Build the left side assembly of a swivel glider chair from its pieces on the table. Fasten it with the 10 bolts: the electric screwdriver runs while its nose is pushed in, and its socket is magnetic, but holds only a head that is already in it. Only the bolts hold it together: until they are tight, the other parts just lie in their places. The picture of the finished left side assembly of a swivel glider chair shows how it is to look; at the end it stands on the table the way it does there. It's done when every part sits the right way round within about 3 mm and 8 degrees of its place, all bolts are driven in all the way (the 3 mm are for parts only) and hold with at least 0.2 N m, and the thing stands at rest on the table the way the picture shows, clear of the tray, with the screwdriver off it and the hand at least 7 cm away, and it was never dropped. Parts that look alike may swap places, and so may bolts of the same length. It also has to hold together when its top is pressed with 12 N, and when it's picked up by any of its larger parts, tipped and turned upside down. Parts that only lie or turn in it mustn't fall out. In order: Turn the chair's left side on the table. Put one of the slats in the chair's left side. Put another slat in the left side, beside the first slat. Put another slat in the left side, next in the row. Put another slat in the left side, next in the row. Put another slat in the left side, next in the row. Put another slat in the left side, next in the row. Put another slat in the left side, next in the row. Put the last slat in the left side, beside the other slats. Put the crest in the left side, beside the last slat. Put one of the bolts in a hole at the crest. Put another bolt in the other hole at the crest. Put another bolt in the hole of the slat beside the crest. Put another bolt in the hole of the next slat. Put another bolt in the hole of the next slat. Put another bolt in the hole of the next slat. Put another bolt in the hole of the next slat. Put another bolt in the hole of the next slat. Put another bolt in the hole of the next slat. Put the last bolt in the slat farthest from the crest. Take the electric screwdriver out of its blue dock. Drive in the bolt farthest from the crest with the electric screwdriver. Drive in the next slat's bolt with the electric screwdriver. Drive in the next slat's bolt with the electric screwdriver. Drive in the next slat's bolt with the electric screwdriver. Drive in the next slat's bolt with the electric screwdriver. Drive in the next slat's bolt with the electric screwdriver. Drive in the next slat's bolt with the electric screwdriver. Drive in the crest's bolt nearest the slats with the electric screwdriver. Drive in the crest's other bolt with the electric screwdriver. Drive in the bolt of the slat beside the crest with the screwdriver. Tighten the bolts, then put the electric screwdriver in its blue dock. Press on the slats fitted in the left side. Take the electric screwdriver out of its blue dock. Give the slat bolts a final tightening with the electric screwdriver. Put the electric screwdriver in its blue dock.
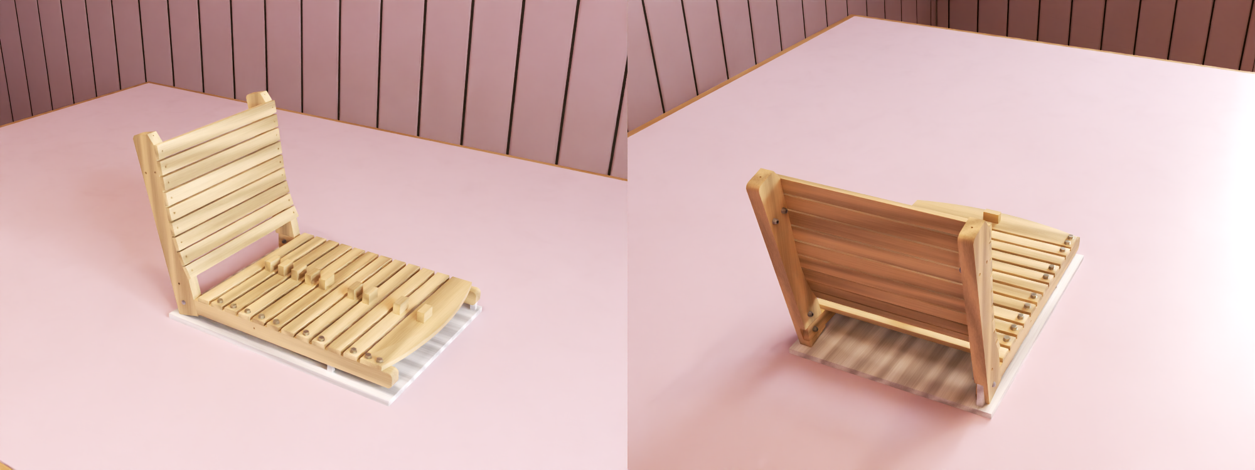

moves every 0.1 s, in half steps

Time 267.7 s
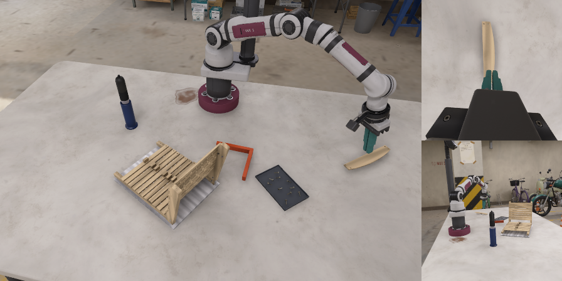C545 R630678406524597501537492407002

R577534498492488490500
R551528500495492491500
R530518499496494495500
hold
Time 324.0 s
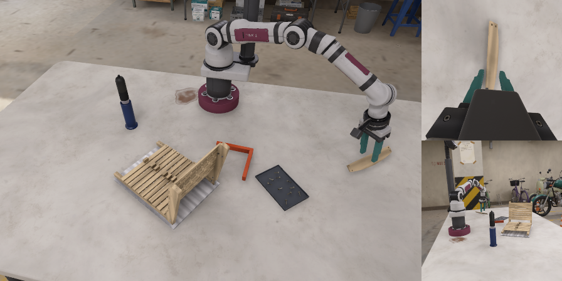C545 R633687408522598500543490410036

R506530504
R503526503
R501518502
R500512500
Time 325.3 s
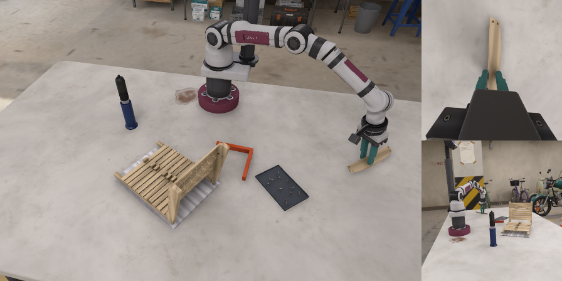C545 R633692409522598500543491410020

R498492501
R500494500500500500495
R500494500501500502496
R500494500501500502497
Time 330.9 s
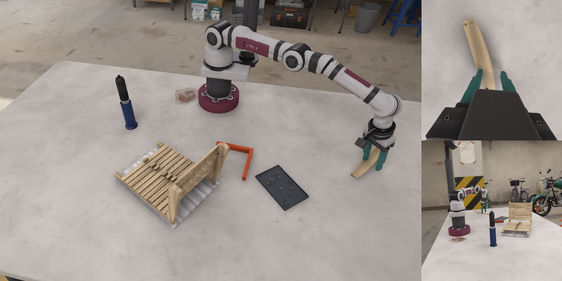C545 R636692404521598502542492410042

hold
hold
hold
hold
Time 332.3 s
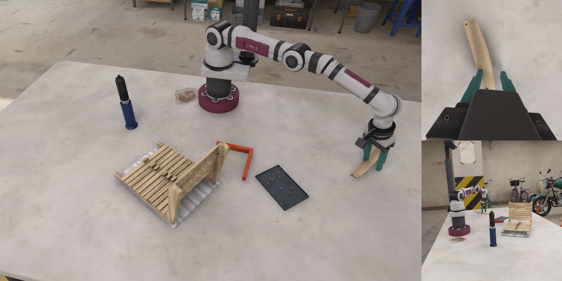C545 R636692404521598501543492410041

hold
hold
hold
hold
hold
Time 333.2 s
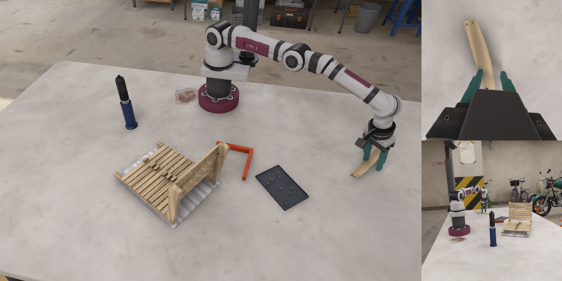C545 R636692404522598501543492410041

hold
hold
hold
hold
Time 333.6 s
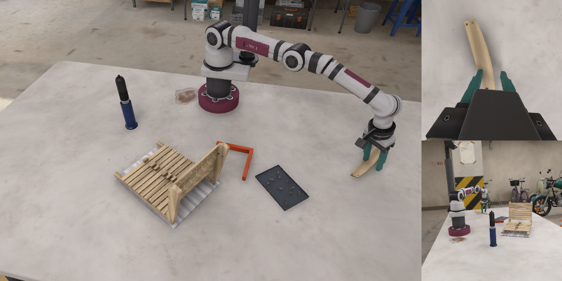C545 R636692404522598501543492410041

hold
hold
hold
hold
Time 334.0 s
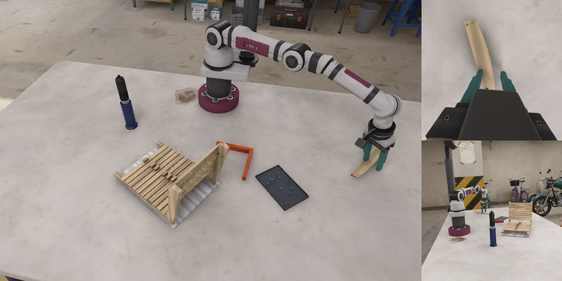C545 R636692404522598501543492410041

hold
hold
hold
hold
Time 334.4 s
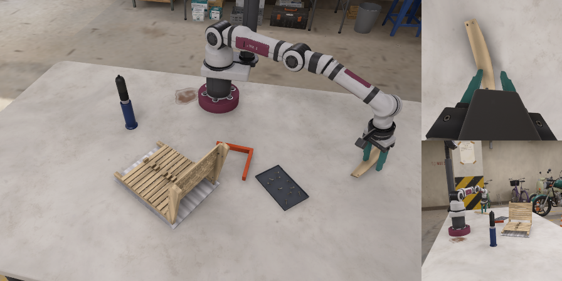C545 R636692404522598501543492410041

hold
hold
hold
hold
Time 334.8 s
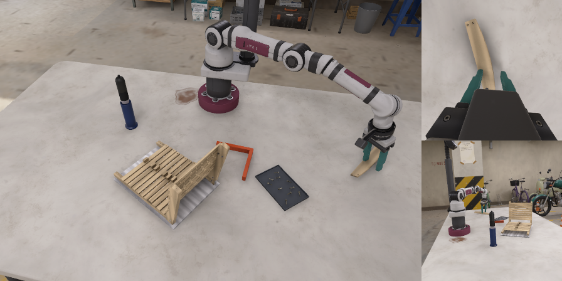C545 R636692404522598502543492410041

hold
hold
hold
hold
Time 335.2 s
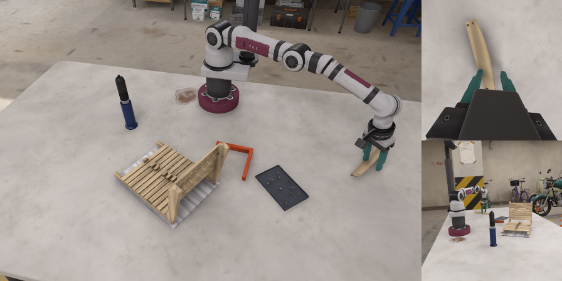C545 R636692404522598502543492410041

hold
hold
hold
hold
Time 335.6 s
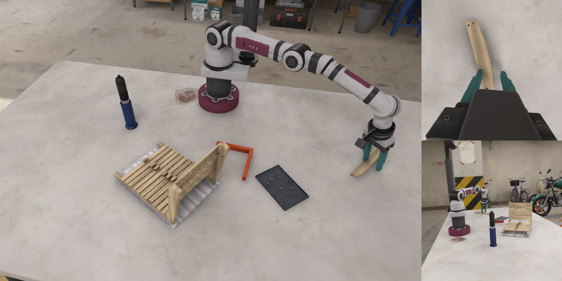C545 R636692404522598502543492410042

hold
hold
hold
hold
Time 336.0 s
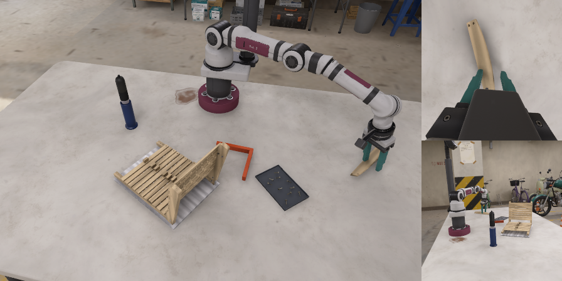C545 R636692404522598502543492410042

hold
hold
hold
hold
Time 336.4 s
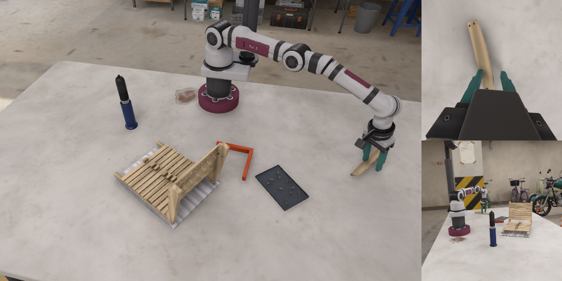C545 R636692404522598502543492410042

hold
hold
hold
hold
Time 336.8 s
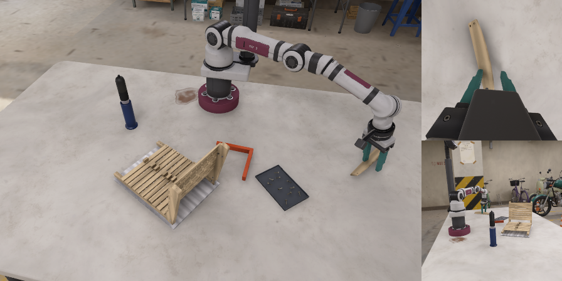C545 R636693404522598502543492410042

hold
hold
hold
hold
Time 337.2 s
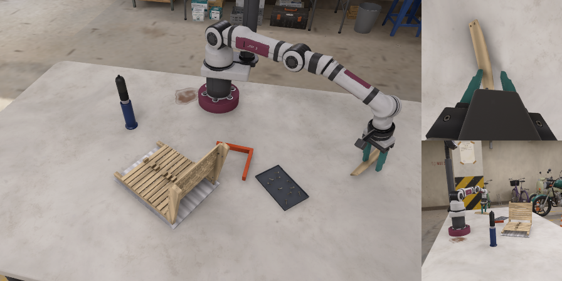C545 R636693404522598502543492410042

hold
hold
hold
hold
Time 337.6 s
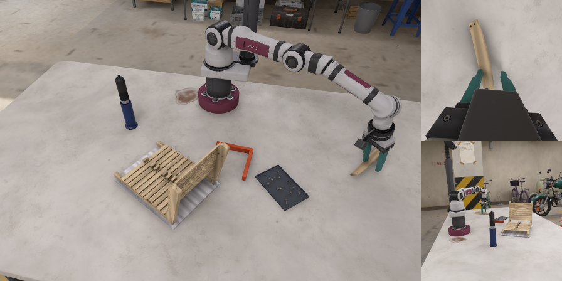C545 R636693404522598502543492410042

hold
hold
hold
hold
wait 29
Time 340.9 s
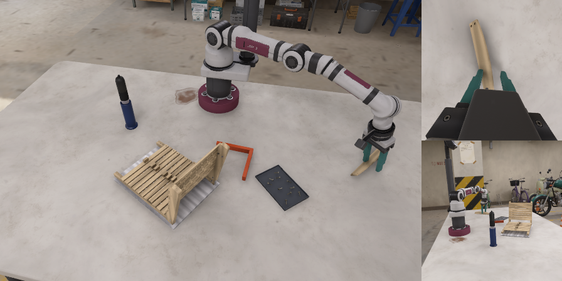C545 R636693404522598501543491410041

hold
hold
hold
hold
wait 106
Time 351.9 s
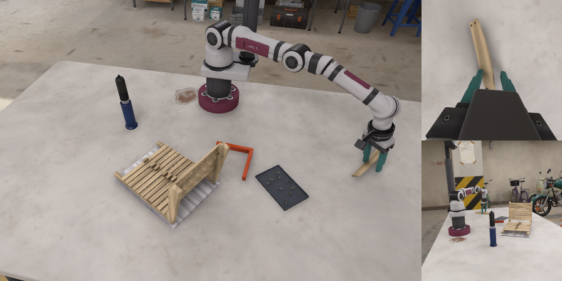C545 R636693404522598501543491410041

hold
hold
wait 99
R500492500
R501482502
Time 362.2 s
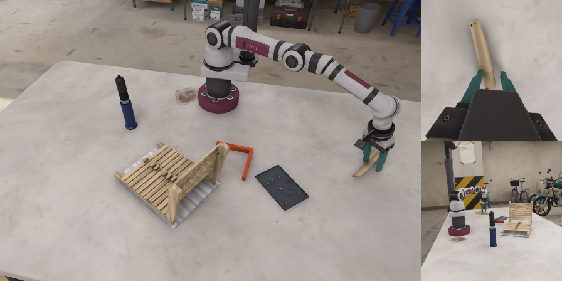C545 R636692403522598500543491410041

R501466519500504504500
R501456540501508508500
R502458568502512512500
R502468589503516514490
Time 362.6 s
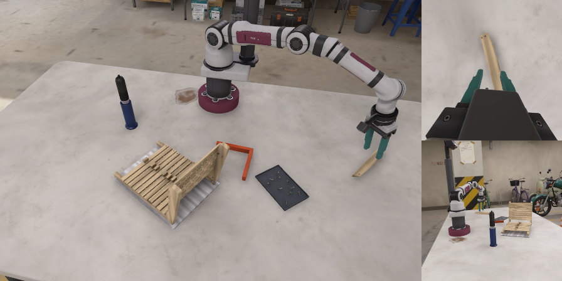C545 R636685413516599500537494407041

R502478606505516518500
R500486611505516518500
R500492616504516516500
R498494617503516514500
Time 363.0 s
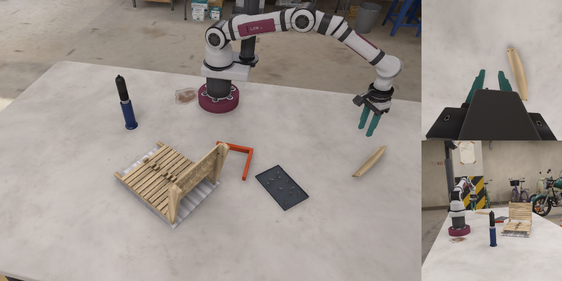C545 R637682436506600500527498404031

R498494617502516512500
R498494617504514509500
R498496617504514509500
R499498614504514509500
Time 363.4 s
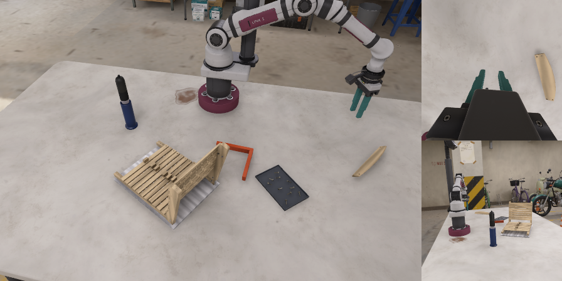C545 R637681459500600500517500401031

R500498616503516507500
R501498615502516506500
R501498613500516506500
R498498612500514506500
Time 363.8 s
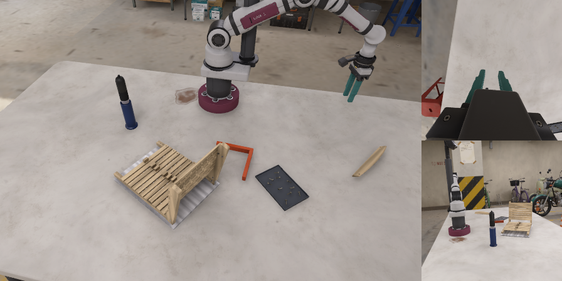C545 R637680482495600499506500400031

R497496615501514504500
R497496615501516502500
R497494615501516502500
R494496614501514502500
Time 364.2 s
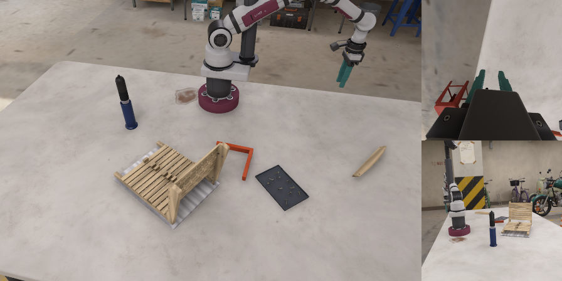C545 R636679505494600499495499400031

R494498614503514501500
R497502615502516499500
R495502615502516499500
R493502616501516497500
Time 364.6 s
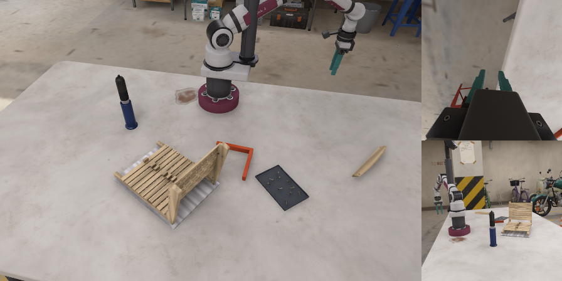C545 R635679528494600499484498401031

R493504616500516496500
R494506612500516496500
R495516605502516495500
R498526595502516495500
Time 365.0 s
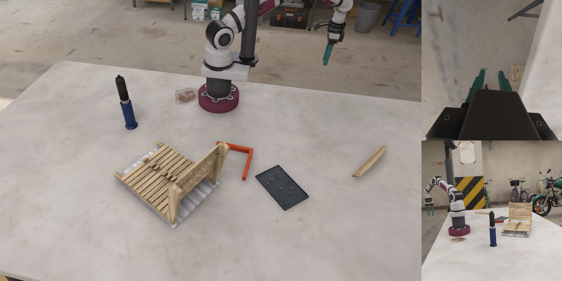C545 R634682550497600499473498404031

R498528574500512496500
R499522548501508497500
R500514523
R501506508
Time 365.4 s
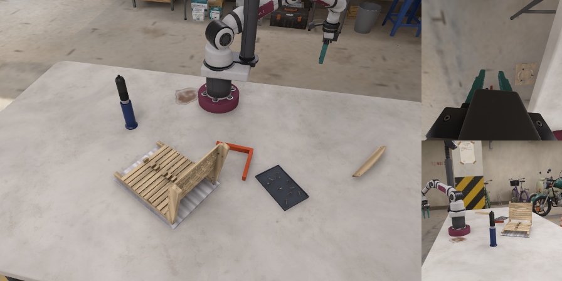C545 R634686558499600498468498405031

hold
hold
hold
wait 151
R500498500
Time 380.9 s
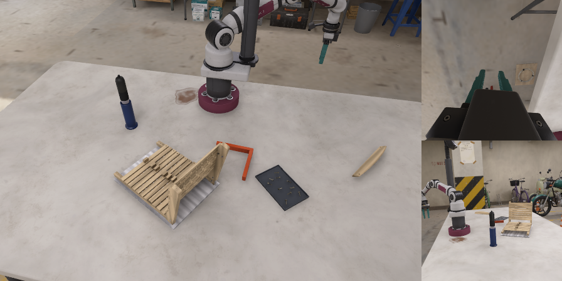C545 R634686558499600499468499405031

R500490500500502500500
R500480496500504500500
R503464480500512500500
R503456458501522502500
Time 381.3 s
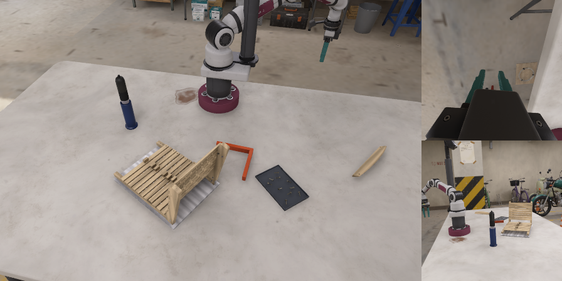C545 R634682557499600499465499406031

R506462433501532504500
R507472414502540506500
R509484400502544506500
R511490395502544506500
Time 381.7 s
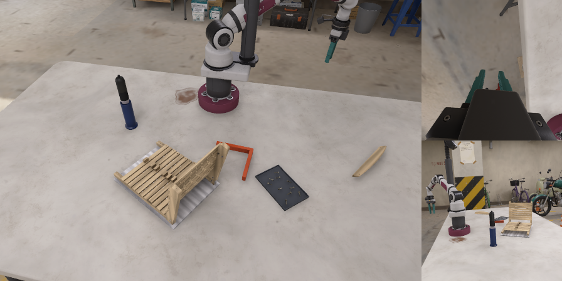C545 R636675541497600502442500419031

R510494393502544506500
R510496391501544504500
R508500392500542504500
R509502396501540502500
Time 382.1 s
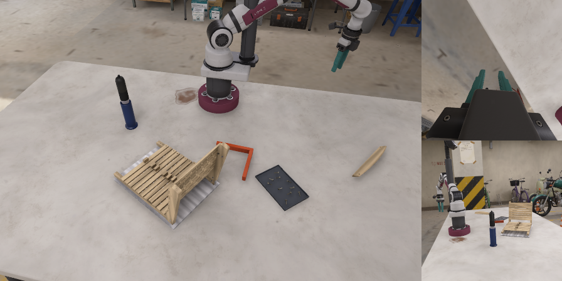C545 R638674519495600505420499440031

R511504395501540502500
R513502394500542500500
R510500393500542500500
R510498393501542497500
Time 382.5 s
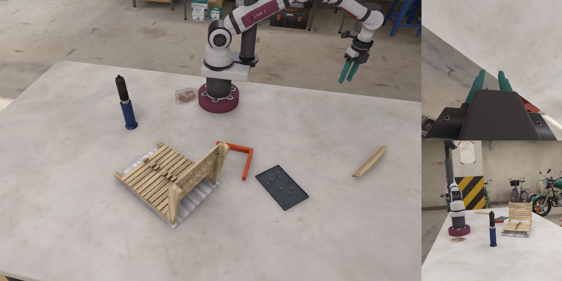C545 R640675497496600508406499466031

R510500391501542497500
R510502391501542497500
R508502392500540496500
R506504393500540496500
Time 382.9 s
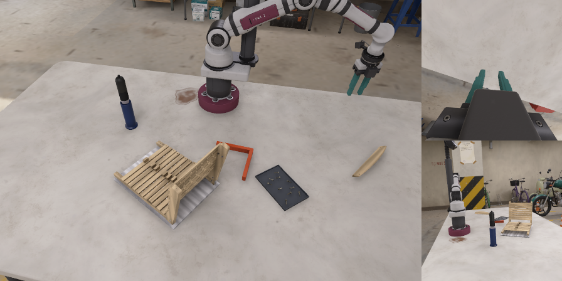C545 R641675475501599511400502495031

R505502391500542496500
R504502387502542493500
R502502388502542493500
R503502390499542492500
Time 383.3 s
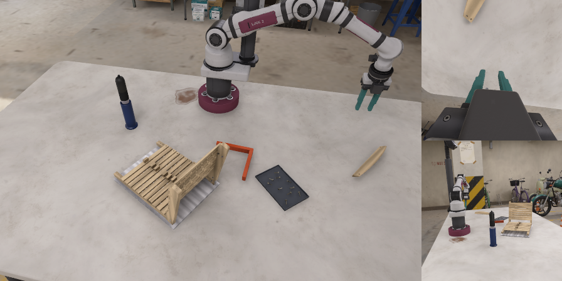C545 R642675453508599511403505525031

R503504392499542492500
R505504395498544490500
R507506395500544489500
R509510396499544487500
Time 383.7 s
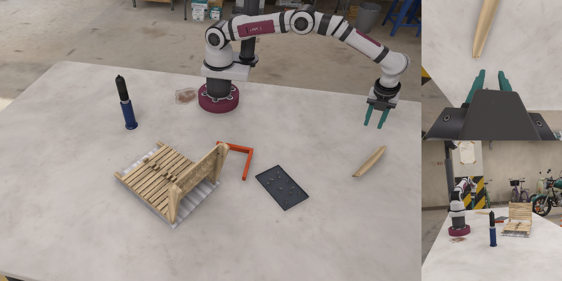C545 R642676431517598508416510553031

R507518401499542487500
R503524413498538490500
R503526437499528492500
R505522462498518494500
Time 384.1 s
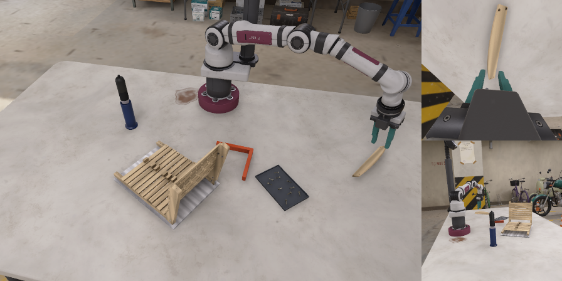C545 R642680414525597503433515573031

R506512483
hold
hold
hold
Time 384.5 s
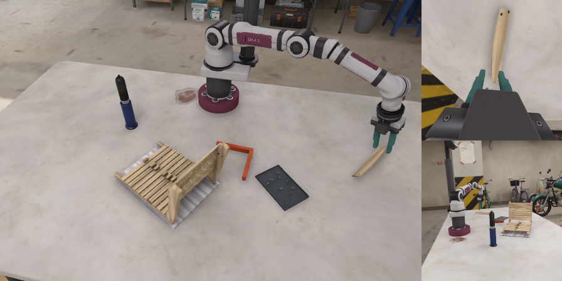C545 R643682412526597501436516575031

R500500500500502500500
hold
R500500500500500500500
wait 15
R500506500
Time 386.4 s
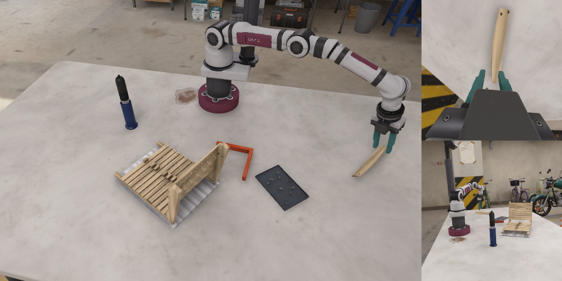C545 R643682412526597501436516575031

R500516500498500501500
R500526500497500503500
R500536500494500507500
R500538500
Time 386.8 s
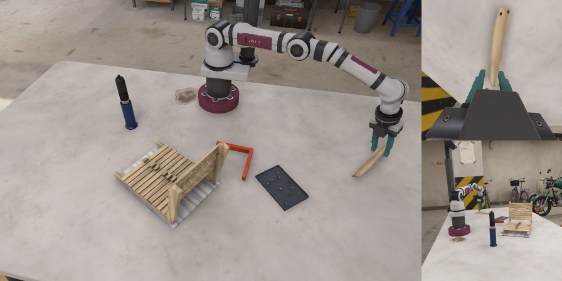C545 R643687412524597499436516575031

R502532499497502503500
R502522499
R500514500
R501508497
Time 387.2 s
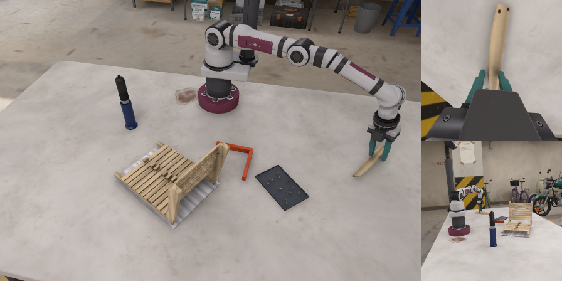C545 R643692412522598498436516575031

hold
hold
hold
R500498500500500500488
hold
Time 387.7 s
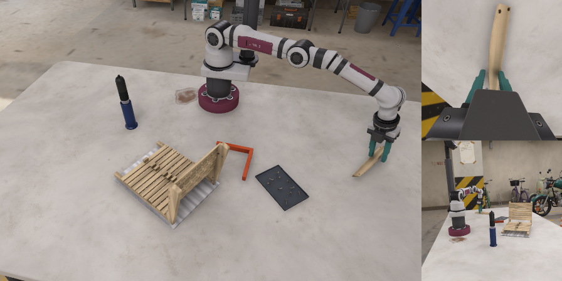C545 R643692412522597498436516575031

R500500500
hold
hold
hold
